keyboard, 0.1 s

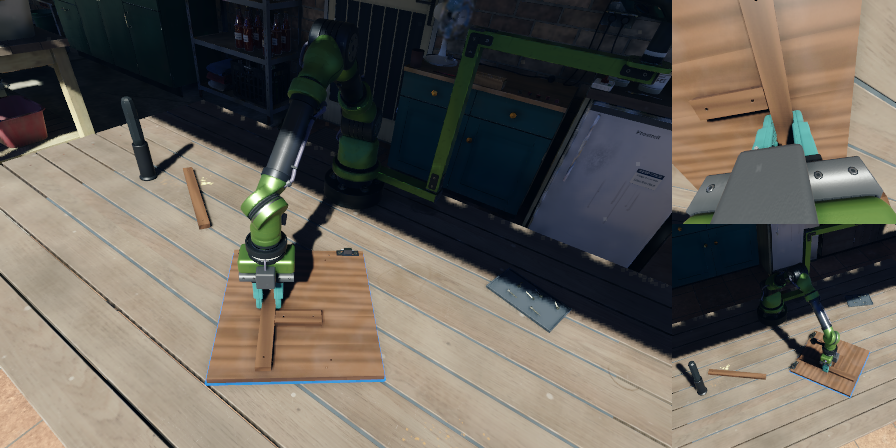R -85 566 467, 0 100 0, -100 0 -7, 25. Camera 593, 5 62 78, 100 -8 0

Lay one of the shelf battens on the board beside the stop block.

> z10
